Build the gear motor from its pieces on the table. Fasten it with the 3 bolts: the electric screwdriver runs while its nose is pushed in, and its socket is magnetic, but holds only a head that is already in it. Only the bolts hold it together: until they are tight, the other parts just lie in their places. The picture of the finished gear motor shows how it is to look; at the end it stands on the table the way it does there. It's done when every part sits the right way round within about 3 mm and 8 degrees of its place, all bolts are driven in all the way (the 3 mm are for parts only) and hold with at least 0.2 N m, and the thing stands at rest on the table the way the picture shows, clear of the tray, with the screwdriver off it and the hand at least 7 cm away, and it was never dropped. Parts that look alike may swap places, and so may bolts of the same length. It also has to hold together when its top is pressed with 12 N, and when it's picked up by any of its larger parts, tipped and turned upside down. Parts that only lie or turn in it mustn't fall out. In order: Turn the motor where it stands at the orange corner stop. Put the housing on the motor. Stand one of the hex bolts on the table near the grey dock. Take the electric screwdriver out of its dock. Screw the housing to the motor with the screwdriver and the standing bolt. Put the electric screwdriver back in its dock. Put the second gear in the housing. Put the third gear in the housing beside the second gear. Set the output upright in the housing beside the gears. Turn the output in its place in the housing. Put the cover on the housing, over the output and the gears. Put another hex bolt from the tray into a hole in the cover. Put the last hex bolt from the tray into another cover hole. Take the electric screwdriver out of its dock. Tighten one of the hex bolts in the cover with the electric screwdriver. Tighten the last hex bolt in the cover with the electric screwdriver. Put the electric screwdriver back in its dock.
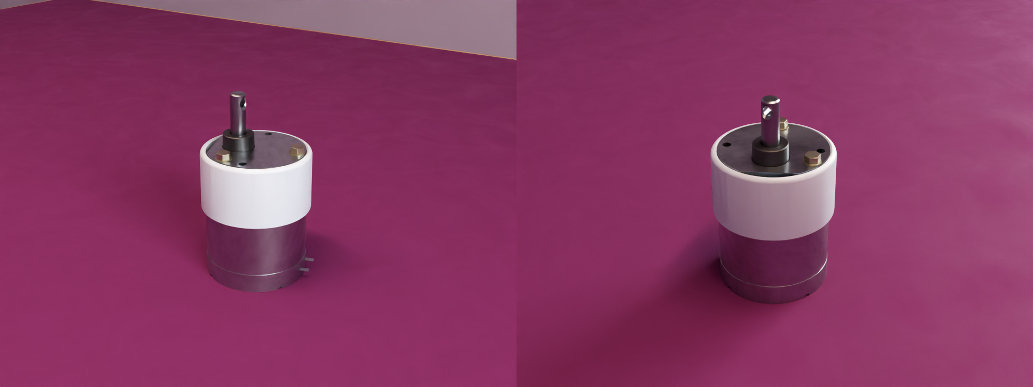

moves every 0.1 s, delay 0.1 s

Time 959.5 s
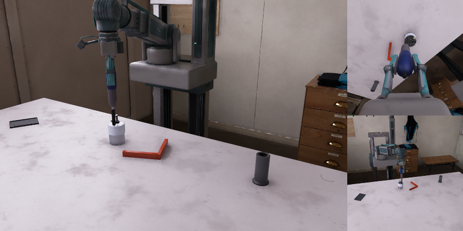C520 R450567530500600497488503599034e457516554

hold
hold
hold
hold
hold
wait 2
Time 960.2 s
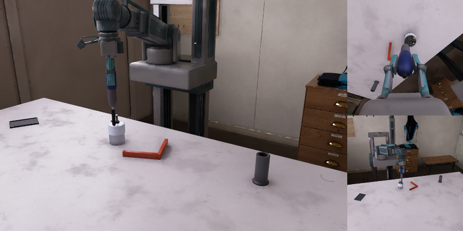C520 R450567530500600497488503599034e457516554

hold
hold
hold
hold
hold
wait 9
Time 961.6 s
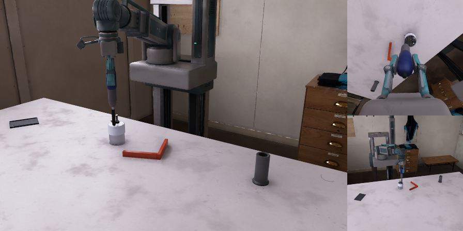C520 R450567530500600497488503599034e457516554

hold
hold
hold
hold
hold
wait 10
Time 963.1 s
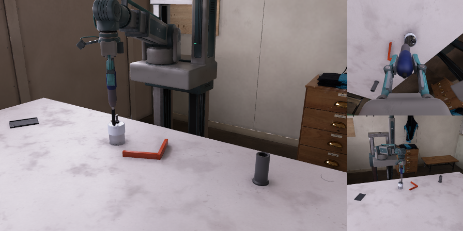C520 R450567530500600497488503599034e457516554

hold
hold
hold
hold
hold
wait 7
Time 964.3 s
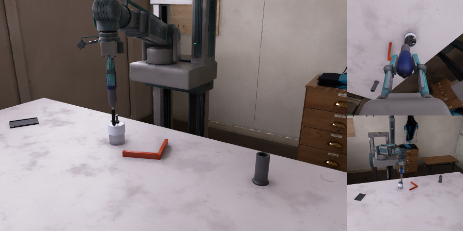C520 R450567530500600497488503599034e457516554

hold
hold
hold
hold
hold
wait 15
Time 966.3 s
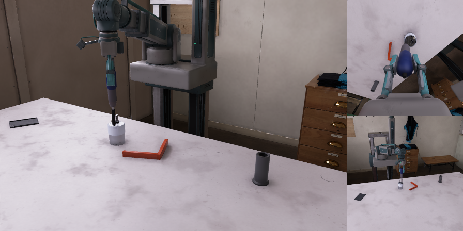C520 R450567530500600497488503599034e457516554

hold
hold
hold
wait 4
R500503500
R500506501
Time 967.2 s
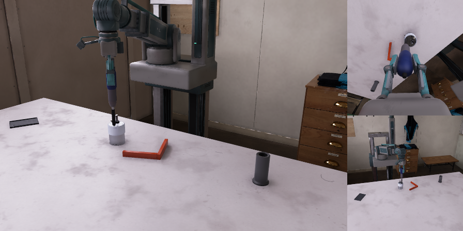C520 R450567530500600497488503599034e457516554

R500509503
R500510503
R500509503
R500510501
R500510501
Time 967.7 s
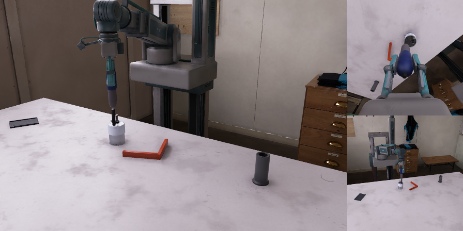C520 R450567530500600496488504599034e457516555

hold
hold
hold
hold
hold
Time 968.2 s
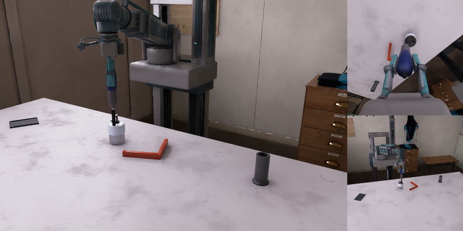C520 R450568530500600496488504599034e457517555

hold
hold
hold
hold
hold
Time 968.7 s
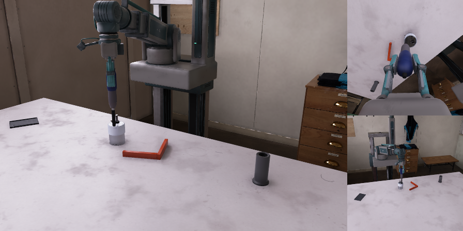C520 R450568530500600496488504599034e457517555

hold
hold
hold
hold
hold
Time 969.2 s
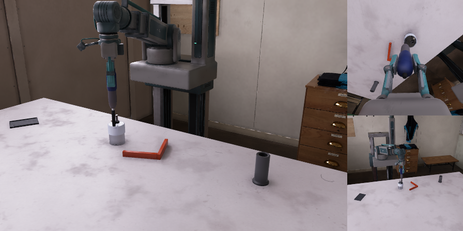C520 R450568530500600496488504599034e457517555

hold
hold
hold
R500504499
R500500498
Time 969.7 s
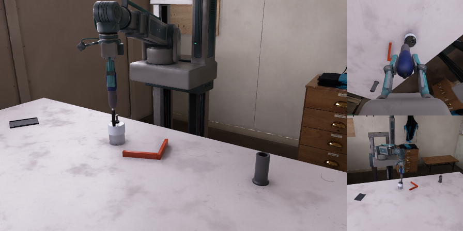C520 R450568530500600497488503599034e457517555

R500498498
R500496498
R501498499
hold
hold
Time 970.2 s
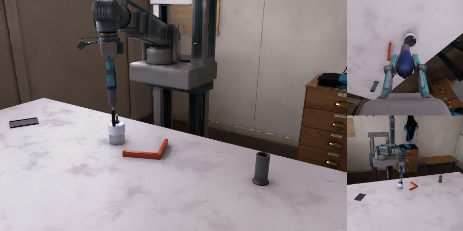C520 R450567530500600498488502599034e457516553

R500499500
hold
hold
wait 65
R500498500
R500492500
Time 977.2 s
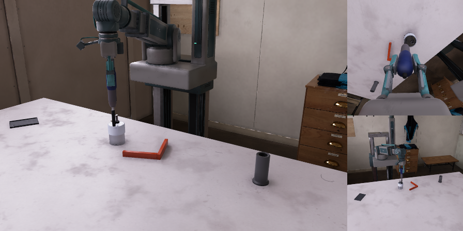C520 R450567530500600498488502599034e457516553

R500485501499499499500
R498475505499496499500
R494473512500492500500
R490480520500489500500
R487491525501489501500
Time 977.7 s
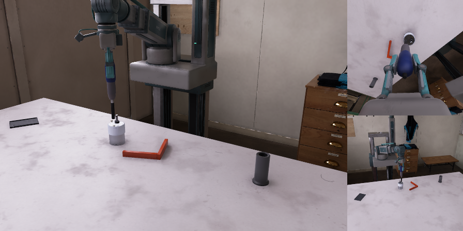C520 R448559533501600497480503598034e455509556

R490504521501491500500
R494510513501493500500
R497510505500496500500
hold
hold
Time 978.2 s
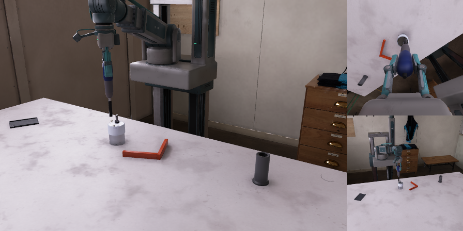C520 R445561538501600498471502596034e453511561

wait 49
R501502502501500500500
R502504503501500499500
R502507503
R501508501
hold
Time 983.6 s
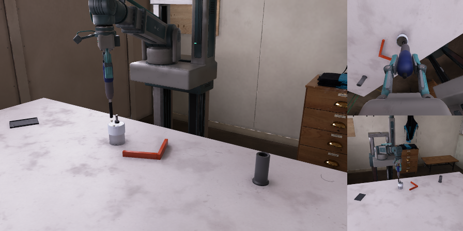C520 R446563539502600499471502596034e453513562

hold
hold
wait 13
R499500501
hold
hold
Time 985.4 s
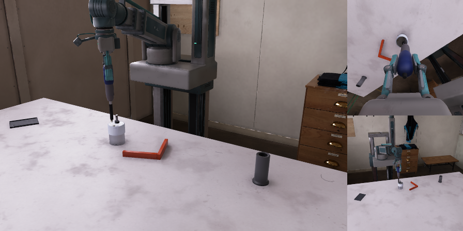C520 R445564539502600499471502596034e453514562

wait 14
R500500500
hold
R500501500
R500502500
R500502500
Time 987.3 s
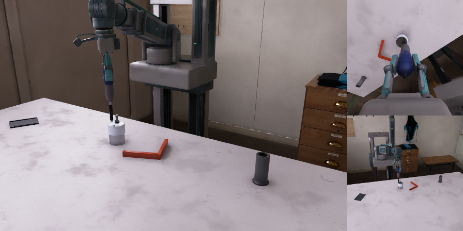C520 R445565539502600499471502596034e453515562

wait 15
R499502500
R499504500
R500505500
R500506500
R500507500
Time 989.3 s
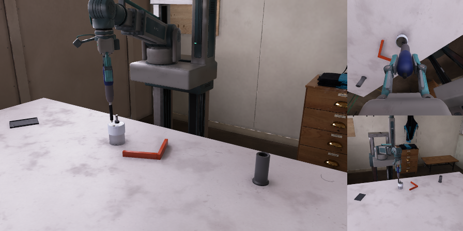C520 R445566539502600499471502596034e452515562

R500508500
hold
hold
R500506500
R500505500
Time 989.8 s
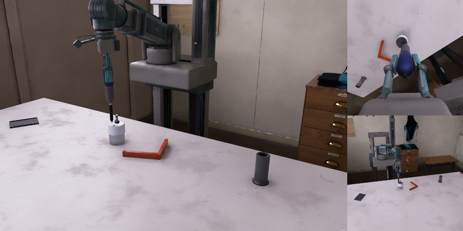C520 R445566539502600498471502596034e453516562

R500504500
hold
hold
hold
hold
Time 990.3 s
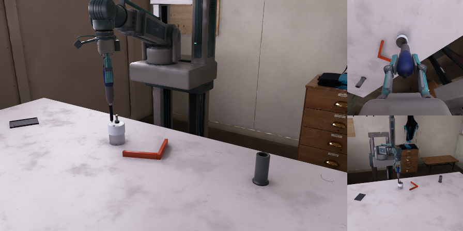C520 R445566539502600498471502596034e453516562

hold
hold
hold
hold
hold
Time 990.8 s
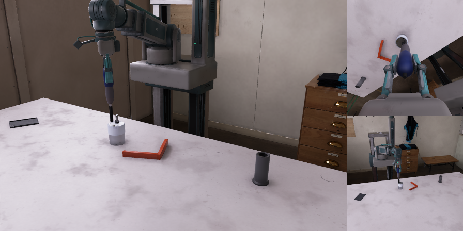C520 R445567539502600498471502596034e453516562

hold
hold
hold
hold
hold
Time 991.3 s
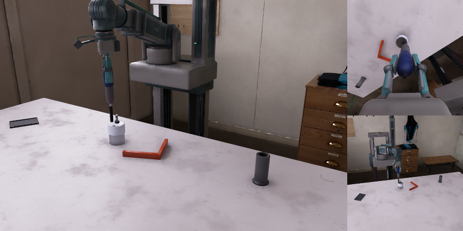C520 R445567539502600498471502596034e453516562

hold
hold
hold
hold
hold
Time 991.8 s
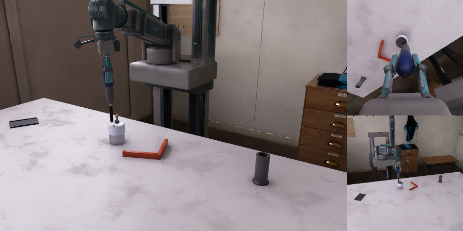C520 R445567539502600498471502596034e453516562

hold
hold
hold
hold
hold
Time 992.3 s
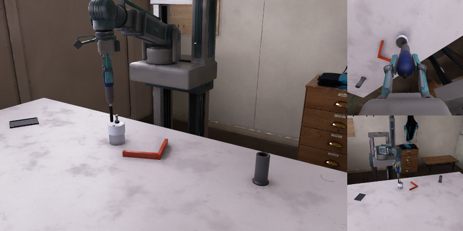C520 R445567539502600498471502596034e453516562

hold
hold
hold
hold
hold
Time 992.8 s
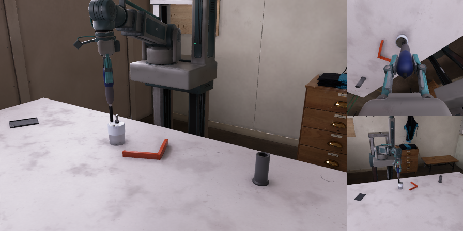C520 R445567539502600498471502596034e453516562

hold
hold
hold
hold
hold
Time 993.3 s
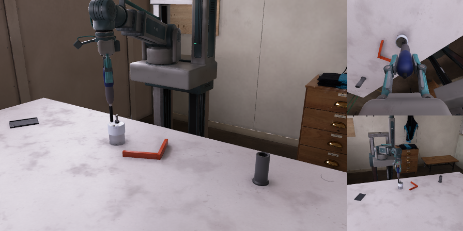C520 R445567539502600498471502596034e453516562

hold
hold
hold
hold
hold
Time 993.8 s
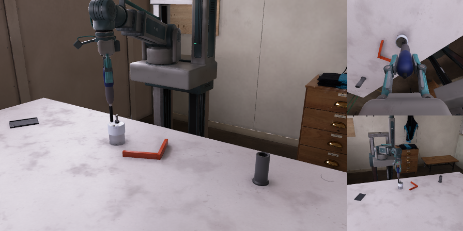C520 R445567539502600498471502596034e453516562

hold
hold
hold
hold
hold
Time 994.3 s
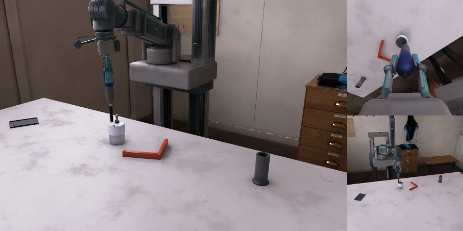C520 R445567539502600498471502596034e453516562

hold
hold
hold
hold
hold
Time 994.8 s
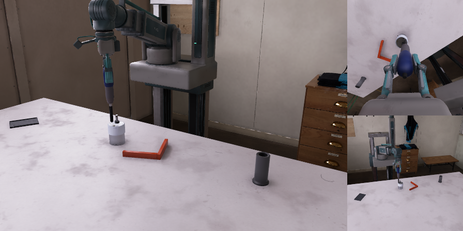C520 R445567539502600498471502596034e453516562

hold
hold
hold
hold
hold
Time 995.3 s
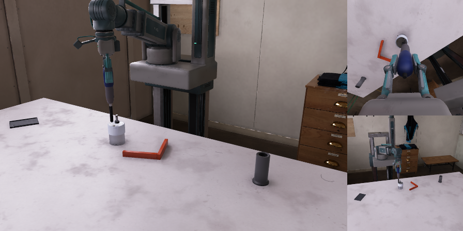C520 R445567539502600498471502596034e453516562

hold
hold
hold
hold
hold
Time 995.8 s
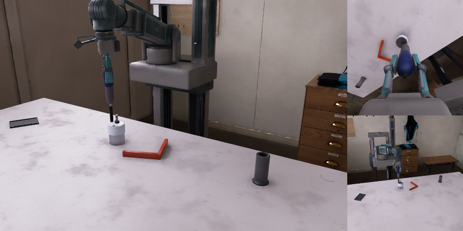C520 R445567539502600498471502596034e453516562

hold
hold
hold
hold
hold
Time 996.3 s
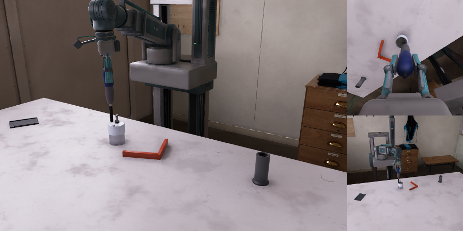C520 R445567539502600498471502596034e453516562

hold
hold
hold
hold
hold
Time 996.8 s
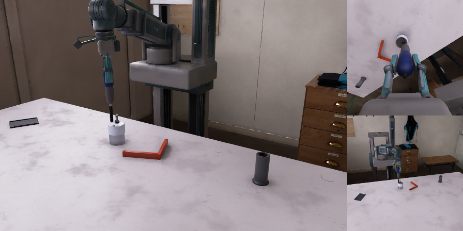C520 R445567539502600498471502596034e453516562

hold
hold
hold
hold
hold
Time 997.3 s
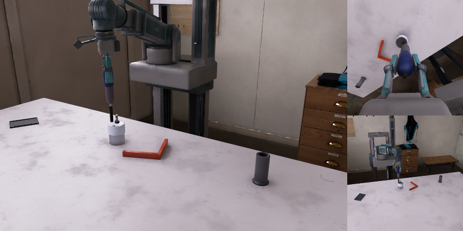C520 R445567539502600498471502596034e453516562

hold
R500504499
R502507498
R503509497
R502509497
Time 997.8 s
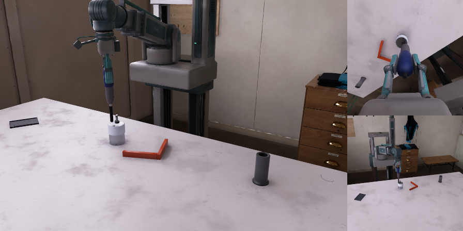C520 R445567539501600499471502596034e453517561

hold
R501508498
hold
R501508499
R501508499
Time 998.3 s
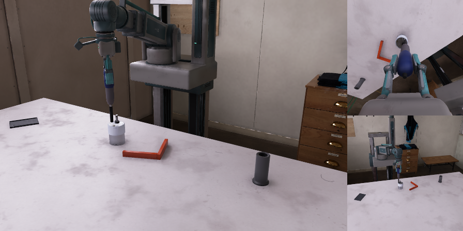C520 R446568539501600500471500596034e454517561

hold
hold
hold
hold
hold
